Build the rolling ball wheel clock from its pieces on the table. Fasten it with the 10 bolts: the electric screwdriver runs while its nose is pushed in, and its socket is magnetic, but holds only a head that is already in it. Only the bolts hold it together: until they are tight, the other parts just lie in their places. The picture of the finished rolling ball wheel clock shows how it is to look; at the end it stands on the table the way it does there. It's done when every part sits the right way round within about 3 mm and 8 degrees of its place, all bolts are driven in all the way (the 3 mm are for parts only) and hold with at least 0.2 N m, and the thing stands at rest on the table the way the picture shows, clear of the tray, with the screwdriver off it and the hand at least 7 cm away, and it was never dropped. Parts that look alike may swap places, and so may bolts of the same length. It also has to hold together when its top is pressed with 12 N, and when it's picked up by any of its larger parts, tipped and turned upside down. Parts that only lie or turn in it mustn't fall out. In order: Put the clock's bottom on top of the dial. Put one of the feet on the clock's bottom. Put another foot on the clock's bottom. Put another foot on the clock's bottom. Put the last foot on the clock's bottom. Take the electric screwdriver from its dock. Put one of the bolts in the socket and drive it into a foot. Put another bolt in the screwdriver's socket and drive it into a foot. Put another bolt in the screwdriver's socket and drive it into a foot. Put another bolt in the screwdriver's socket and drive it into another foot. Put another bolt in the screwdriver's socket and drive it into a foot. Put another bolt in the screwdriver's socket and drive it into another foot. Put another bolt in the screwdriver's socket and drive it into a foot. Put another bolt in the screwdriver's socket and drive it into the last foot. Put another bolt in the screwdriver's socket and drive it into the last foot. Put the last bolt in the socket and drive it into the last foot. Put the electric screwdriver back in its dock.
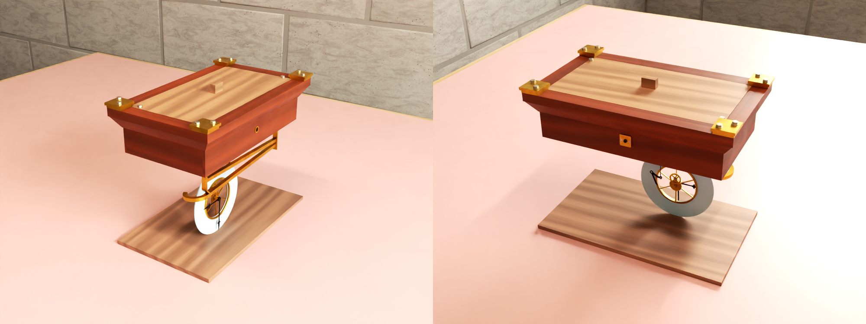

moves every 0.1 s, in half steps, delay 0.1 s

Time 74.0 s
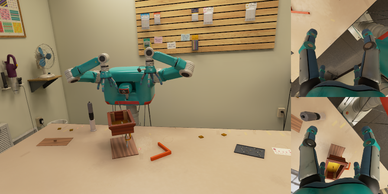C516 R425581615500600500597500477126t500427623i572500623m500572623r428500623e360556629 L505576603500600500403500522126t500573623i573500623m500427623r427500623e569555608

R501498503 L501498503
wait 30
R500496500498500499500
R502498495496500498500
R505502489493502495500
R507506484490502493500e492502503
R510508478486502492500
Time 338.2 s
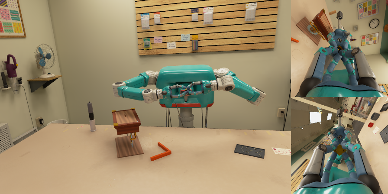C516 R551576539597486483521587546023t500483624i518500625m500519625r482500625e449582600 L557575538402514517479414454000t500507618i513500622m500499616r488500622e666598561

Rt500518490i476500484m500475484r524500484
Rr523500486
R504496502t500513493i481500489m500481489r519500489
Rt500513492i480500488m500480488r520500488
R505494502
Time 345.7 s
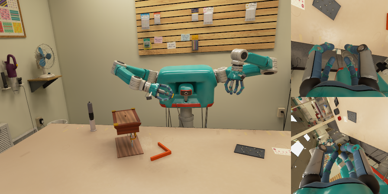C516 R529580532590539482505531595013t500488621i512500621m500514621r487500621e452543606 L627585543494600500434496425038t500526623i526500624m500474623r474500623e691554575

R473502492526512516500 L516500498
R472502494526512516500 L504498502
R474500495524514515500 L501496503500500500500
R473500497524516515500
R471500496524516515500
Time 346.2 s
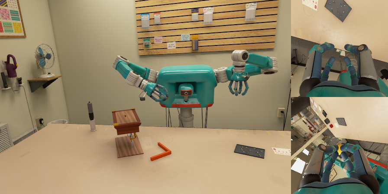C516 R521582530581556484514508599013t500488621i512500621m500514621r487500621e456536606 L631586543500600499436500423038t500526623i526500624m500474623r474500623e692554575

R474502495523514517500
R475502493523516517500
R473500492524518515500
R474500495521518516500
R474500495521518516500
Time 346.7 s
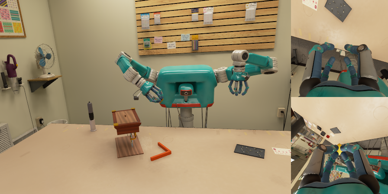C516 R513584528569571486530489595013t500488621i512500621m500514621r487500621e462531605 L631586543500600499436500424038t500526623i526500624m500474623r474500623e692554575

R474498495521520518500e517490492
R473500492519522517500
R472500494517522516500e510500491
R474500495519522517500e509504491 L501498503e501494503
R474504495519522517500
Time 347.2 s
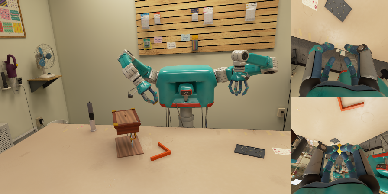C516 R505585526554584488551479583013t500488621i512500621m500514621r487500621e466530603 L631586543500600500436500424038t500526623i526500624m500474623r474500623e692553576

R476506496517522516500e515500487
R476506496517522516500
R476508494514522517500e513508486
R476508494514524517500
R476510496514524517500e507510488
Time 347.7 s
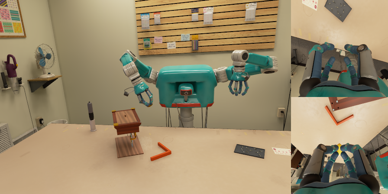C516 R498588524537592493571477566013t500488621i512500621m500514621r487500621e470531599 L631586543500600499436500424038t500526623i526500624m500474623r474500623e692553576

R476510496512524518500r516500490
R476512496510526517500i490500494r507500496
R477510497509524519500e511508490
R476508496509526519500
R474512495507526518500i490500493e510514487
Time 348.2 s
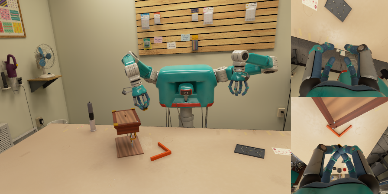C516 R490592522519598496588485545013t500488621i505500618m500514622r496500616e473533596 L631586543500600499436500424038t500526623i526500624m500474623r474500623e692553576

R476512494507524518500
R479514497507524518500e510514487
R484516497504522515500
R488520497501516512500
R492520499501510507500
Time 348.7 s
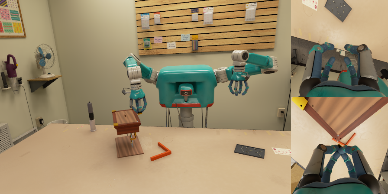C516 R484598520503600499597497523013t500488621i505500618m500514622r496500616e476536593 L631586543500600499436500424038t500526623i526500624m500474623r474500623e692553576

R497516501502504505500
R499510502
R499504502500500500500
hold
hold
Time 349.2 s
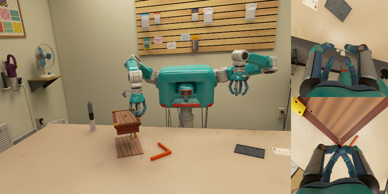C516 R483602520500600500598500520013t500488621i505500618m500514622r496500616e476538592 L631586543500600499436500424038t500526623i526500624m500474623r474500623e692553576

R501496503
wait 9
R501500503
R500508504
R499516506500502500500
R499522508
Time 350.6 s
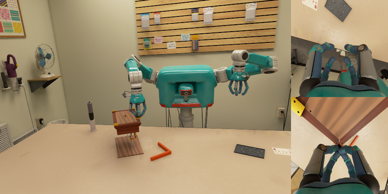C516 R483603521500600500598500520013t500488621i505500618m500514622r496500616e475538592 L631586543500600499436500424038t500526623i526500624m500474623r474500623e692553576

R498520505
R499512502
R500504500
R502500501
R502500501
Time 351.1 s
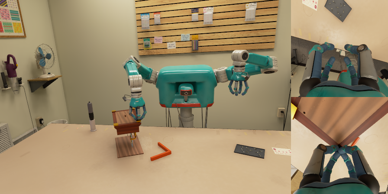C516 R483608521500600500598500519013t500488621i505500618m500514622r496500616e475539592 L631586543500600499436500424038t500526623i526500624m500474623r474500623e692553576

R500502500
R499500502
hold
hold
hold
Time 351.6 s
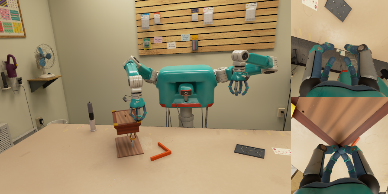C516 R483608521500600500598500519013t500488621i505500618m500514622r496500616e474539591 L631586543500600499436500424038t500526623i526500624m500474623r474500623e692553576

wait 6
Rt500511494i493500495m500483490r505500497
R500496504t500502498i503500501m500494496r495500502
R500494504t500491501i516500505m500507501r483500506
R502492501t500487502i520500506m500512502r479500507
R502490501t500486502i518500504m500514503
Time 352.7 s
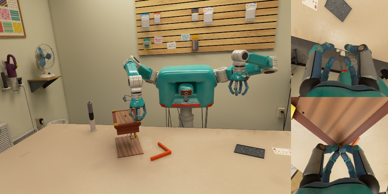C516 R483608521500600500598500519023t500481622i515500621m500517622r485500621e474539592 L631586543500600499436500424038t500526623i526500624m500474623r474500623e692553576

R502488501t500493501m500509502
R501480503
R502472501m500501500r498500500
R500470500
R499474502
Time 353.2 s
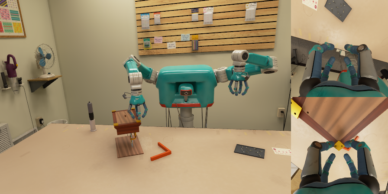C516 R483603521500600500598500519038t500474623i526500623m500526623r475500623e475538592 L631586543500600499436500424038t500526623i526500624m500474623r474500623e692553576

R498480504
hold
hold
hold
hold
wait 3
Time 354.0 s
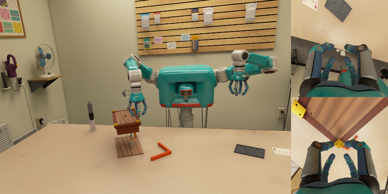C516 R483600521500600500598500519038t500474623i526500623m500526623r474500623e475537592 L631586543500600499436500424038t500526623i526500624m500474623r474500623e692553576

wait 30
R501490503e491500500 L500488504
R501474503 L502474505e498494495
R499458502e486480502 L500460504
R501450503e484476502 L501452503
R499446502e488468501 L499444502e495472491
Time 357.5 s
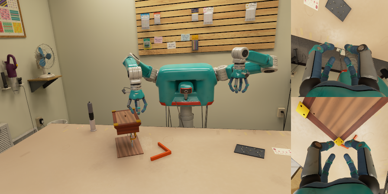C516 R483594521500600500598500519038t500474623i526500623m500526623r474500623e473533593 L631579543500600499436500424038t500526623i526500624m500474623r474500623e691547575

R499448502e491466500 L499448502e494478489
R500458500e490472498 L502458501
R502470501 L501468503e498482495
Re490500498
hold
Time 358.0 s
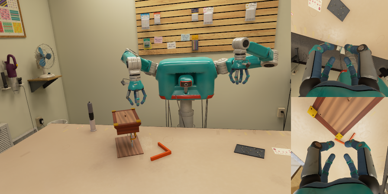C516 R483583521500600500598500519038t500474623i526500623m500526623r474500623e471527592 L631568543500600499436500424038t500526623i526500624m500474623r474500623e690543574

hold
R499492502
L501494503
hold
hold
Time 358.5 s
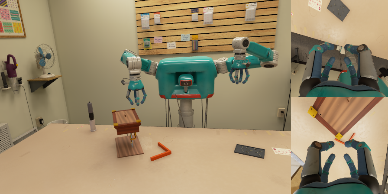C516 R483583521500600500598500519038t500474623i526500623m500526623r474500623e470528592 L631568543500600499436500423038t500526623i526500624m500474623r474500623e690543573

hold
hold
hold
hold
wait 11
R498498505500498500500t500493500i507500500m500508500r492500500 L500502500t500493500i491500500m500508500r507500500
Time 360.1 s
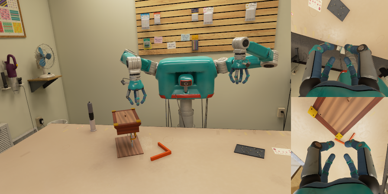C516 R483583521500600500598500519038t500474623i526500623m500526623r474500623e470528592 L631568543500600499436500424038t500526623i526500624m500474623r474500623e690543573

R490498513500492500500t500484500i516500500m500516500r484500500 L500512496t500488500i487500500m500512500r512500500
R478500525500482500500 L499528487500498500500t500488500i487500499m500512500r512500500e504502502
R465502539498470499500 L500548480t500497499i496500498m500503499r504500499e506498507
R452506553498460499500 L502566475500498500500t500493497i488500495m500511495r511500495e507506505
R441508564500452500500 L505580465500498500500t500488494i481500490m500519490r518500490
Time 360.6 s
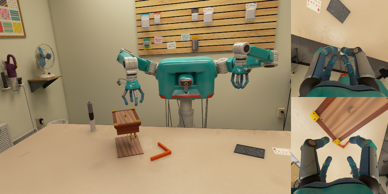C516 R475585529500600500592500540069t500458623i541500623m500541623r459500623e460527600 L631580538500600500437500423016t500515622i514500622m500485622r485500622e691544574

R436506566500448500500 L506586457t500483491i476500486m500524486r523500486
R434510571502448501500 L506588461500496500500t500488493i482500489m500518489r517500490
R432506570500448500500 L506584466i485500490
R431504568500446500500 L507584468497498501500t500491495m500515491r513500492
R430504565502446501500 L506584466497496501500i486500491
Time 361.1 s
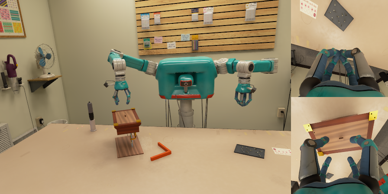C516 R456588547500600499561501580070t500458623i542500623m500541623r459500623e443527619 L633604527500600500438500421000t500507619i505500619m500493619r494500618e690555572

R434504565502446501500 L504584462t500492495m500514491r512500492
R435506568501446498500 L502584461500498500500i487500492m500514492r512500493
R437504568501446498500 L503584464498496499500t500493496i487500493m500513493r511500494
R437504568500446500500 L506580466i488500493m500512493r510500494
R436504570500446500500 L508572466i489500493r510500494
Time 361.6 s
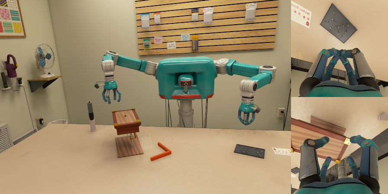C516 R438590566500600500513500599070t500458623i542500623m500541623r459500623e433530638 L634629517501600500441500419001t500507620i505500620m500493620r494500619e684568568

R435504568500448500500e484502565 L504554471499498502500t500494497i490500494m500511494r509500495
R433508569500446500500 L499536482i491500495m500510495r508500496
R433508569500446500500 L498518490t500495497m500509495r507500496
R434504571500446500500 L499506497t500496498i492500496m500508496r506500497
R436502570500446500500 Li493500496m500507496r505500497
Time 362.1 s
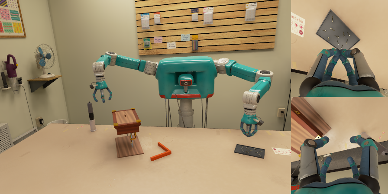C516 R419593584501600500463500593070t500458623i542500623m500541623r459500623e430532656 L634639512500600500442500419002t500508621i506500620m500493621r494500620e680572567

R435506572500446500500 Lt500497499i494500497m500506497r504500498
R434506571500446500500 Lt500503502i505500502m500496502r495500503
R432506570500446500500
R432506570499446502500
R435502568499448502500
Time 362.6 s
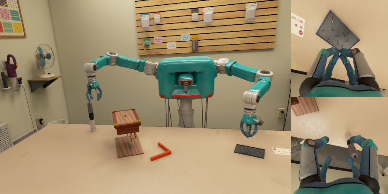C516 R400595603501600500422501563070t500458623i542500623m500541623r459500623e430534669 L634639512500600500442500419008t500511623i510500622m500490622r489500622e680572567

R443502560502452501500 Li501500501
R455502548502462501500 Li501500501
R468502534500474500500
R482502521500484500500
R494500508500492500500 L502496501
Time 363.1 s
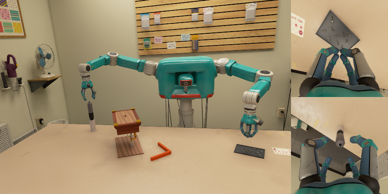C516 R389597615501600500406500535070t500458623i542500623m500541623r459500623e431534672 L634639512500600500442500419009t500511623i511500623m500489623r489500623e680572567

hold
hold
hold
hold
hold
hold
R499498502
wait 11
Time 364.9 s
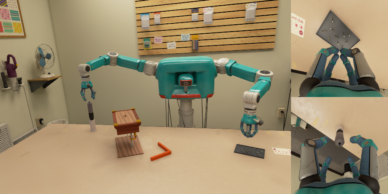C516 R389597615501600500406500534070t500458623i542500623m500541623r459500623e431534672 L634639512500600500442500419009t500511623i511500623m500489623r489500623e680572567

R500500500500498500500
R500506500500496500500
R501518498500492500500
R502532496500486500500
R502546496500482500500
R502556496499480502500
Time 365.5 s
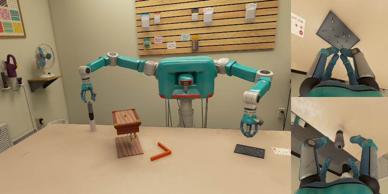C516 R389603614501600501404500526070t500458623i542500623m500541623r459500623e430535670 L634639512500600500442500419009t500511623i511500623m500489623r489500623e680572567

R501558498499480502500
R501554503500482500500
R500546504500488500500
R499536502498494499500
R499524502
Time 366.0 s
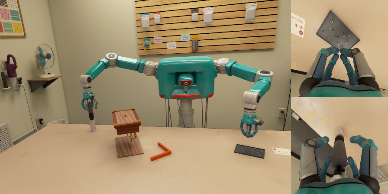C516 R389619614500600501401500511070t500458623i542500623m500541623r459500623e429537666 L634639512500600500442500419009t500511623i511500623m500489623r489500623e680572567

R501514503500498500500
R501506503
hold
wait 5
R499498502t500509500i492500500m500491500r508500500
R499500502t500512500i488500500m500488500r512500500
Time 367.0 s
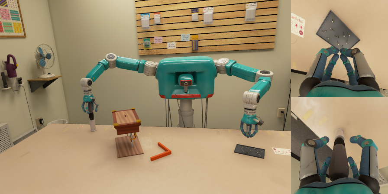C516 R389622614500600500401500510070t500458623i542500623m500541623r459500623e429537665 L634639512500600500442500419009t500511623i511500623m500489623r489500623e680572567

R501502503t500511500i488500500
R502502501t500505499i492500499m500492498r508500498
R500502500t500511497i484500496m500483495r517500495
R500502500t500516494i478500492m500478491r522500491
R499502502t500512496i484500494m500484494r516500494
